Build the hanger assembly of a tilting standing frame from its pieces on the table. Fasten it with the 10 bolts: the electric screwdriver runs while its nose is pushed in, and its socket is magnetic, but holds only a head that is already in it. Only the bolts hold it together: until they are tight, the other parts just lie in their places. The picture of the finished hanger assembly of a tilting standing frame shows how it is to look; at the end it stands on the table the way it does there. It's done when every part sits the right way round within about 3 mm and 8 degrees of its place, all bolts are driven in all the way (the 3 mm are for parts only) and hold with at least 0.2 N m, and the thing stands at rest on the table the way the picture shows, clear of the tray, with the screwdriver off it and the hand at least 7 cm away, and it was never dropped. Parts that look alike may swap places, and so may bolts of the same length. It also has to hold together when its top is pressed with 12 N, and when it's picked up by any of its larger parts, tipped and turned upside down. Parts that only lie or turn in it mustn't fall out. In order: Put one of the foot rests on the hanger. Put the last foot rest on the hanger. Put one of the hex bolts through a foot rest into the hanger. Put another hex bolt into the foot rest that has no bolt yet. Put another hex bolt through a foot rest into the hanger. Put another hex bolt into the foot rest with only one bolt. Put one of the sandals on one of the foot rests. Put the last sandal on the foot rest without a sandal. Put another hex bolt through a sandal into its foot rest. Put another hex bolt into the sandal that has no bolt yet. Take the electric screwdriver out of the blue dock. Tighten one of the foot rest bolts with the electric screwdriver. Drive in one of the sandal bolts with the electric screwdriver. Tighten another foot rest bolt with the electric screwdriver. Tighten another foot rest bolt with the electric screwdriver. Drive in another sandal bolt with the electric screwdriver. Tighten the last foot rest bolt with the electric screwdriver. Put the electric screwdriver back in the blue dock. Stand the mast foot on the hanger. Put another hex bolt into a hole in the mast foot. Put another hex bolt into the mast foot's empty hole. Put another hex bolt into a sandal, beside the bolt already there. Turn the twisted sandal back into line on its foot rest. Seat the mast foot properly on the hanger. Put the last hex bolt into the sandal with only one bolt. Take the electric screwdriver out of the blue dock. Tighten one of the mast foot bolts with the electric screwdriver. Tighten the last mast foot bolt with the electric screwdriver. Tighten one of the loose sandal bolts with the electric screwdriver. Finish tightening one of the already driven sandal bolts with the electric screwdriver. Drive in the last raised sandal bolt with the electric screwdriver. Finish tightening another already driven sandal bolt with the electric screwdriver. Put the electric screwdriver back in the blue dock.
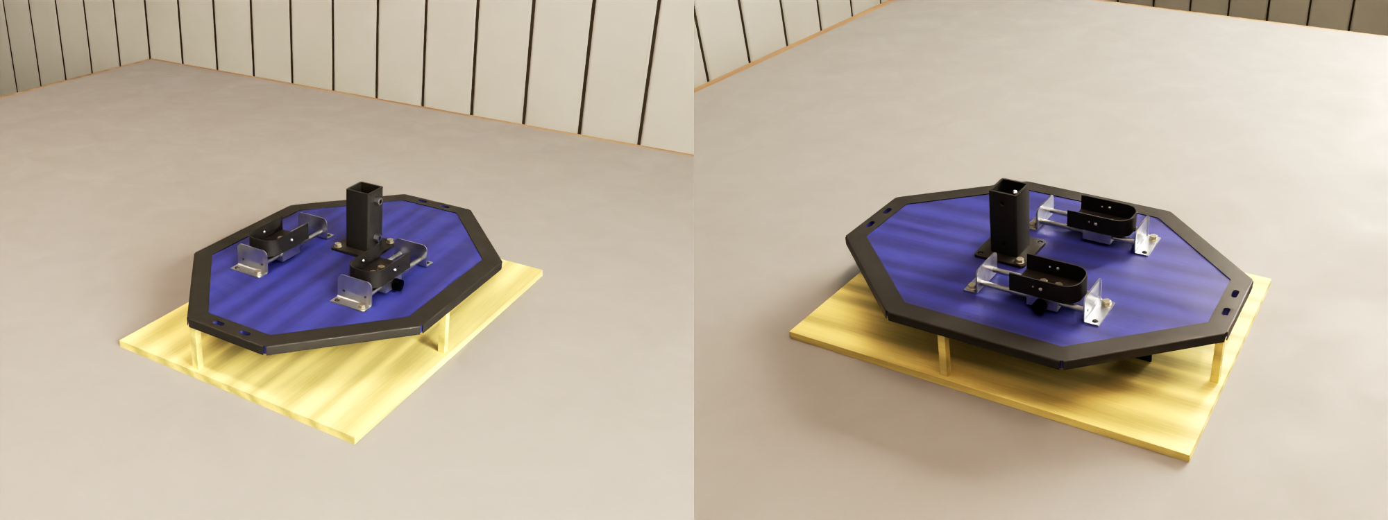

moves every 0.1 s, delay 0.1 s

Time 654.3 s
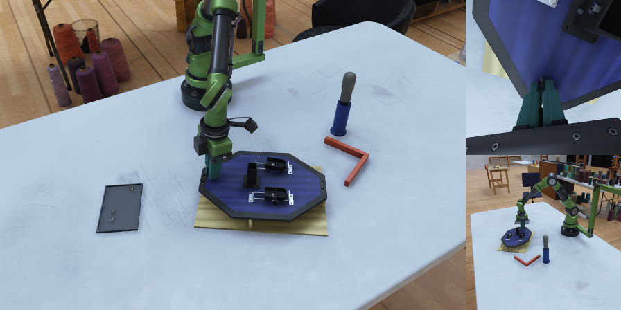C543 R483680424493600496545500410016e492576488

hold
hold
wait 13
R500499500501500497500
R501498501504500491500
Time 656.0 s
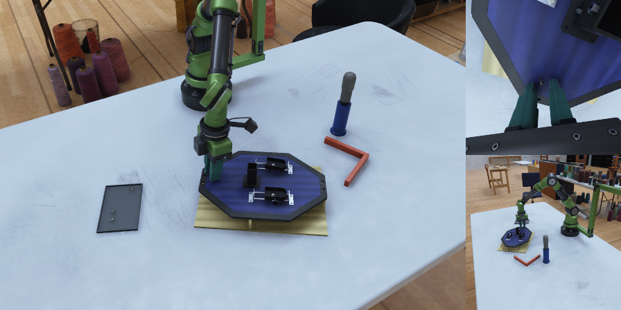C543 R483680424493600497545500411020e492576488

R502496501508501484500
R503495502511501479500
R504495501512501476500
R504495501513501473500
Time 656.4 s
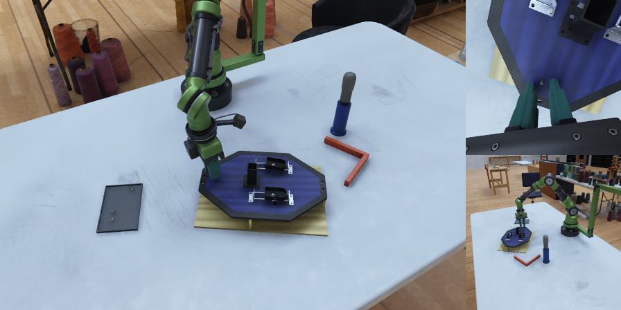C543 R484678425518598509544500410020e485577484

R503495501513502471500
R502496501514502469500
R503497501514501469500
R503498501514501470500
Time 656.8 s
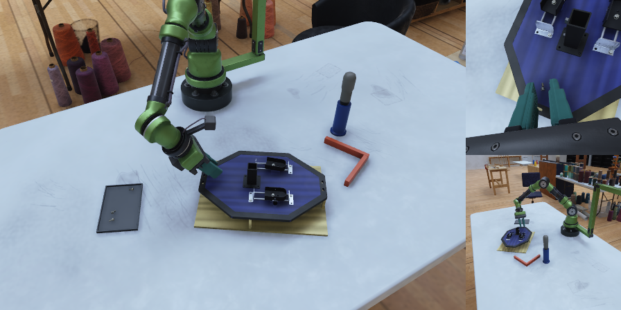C543 R485676425557578526542500409020e471585473

R502499501513501471500
R501500501512501473500
R501500501511501475500
R501501501509501479500
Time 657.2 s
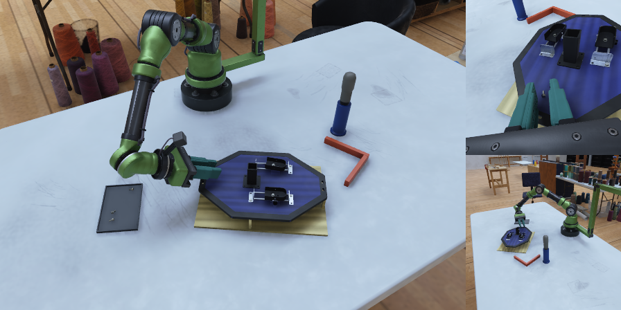C543 R486676425583542537541500409020e456601463

R501501500507501484500
R501500500504501492500
R500500500
hold
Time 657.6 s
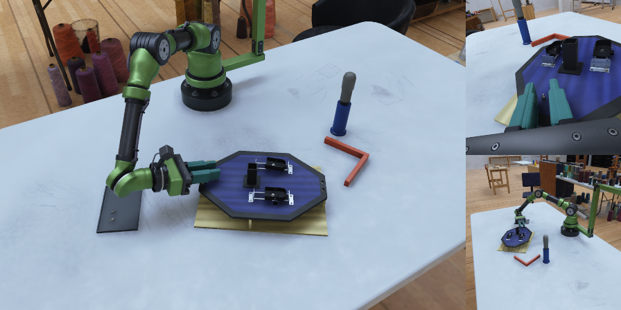C543 R486676425590523538539500408020e448612460

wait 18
R501501501500499500500
R502503503
R502503503500499500500
R501503501500499500500
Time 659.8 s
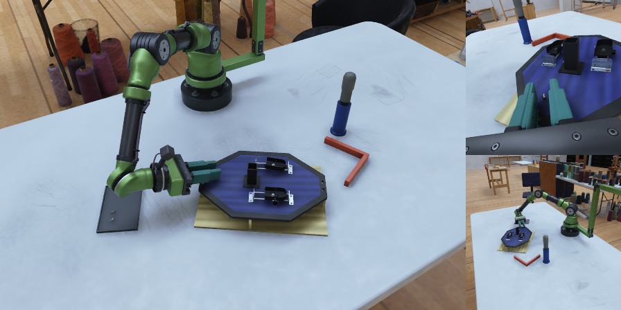C543 R486677426589523539540500408020e449612460

R500502500
hold
hold
R500500500500500500480
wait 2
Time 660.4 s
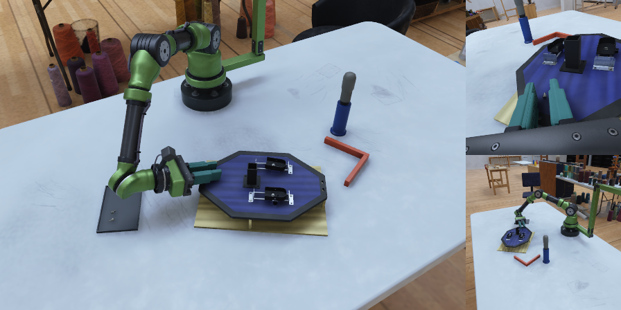C543 R486677426589523540541500409020e449613460

hold
hold
hold
hold
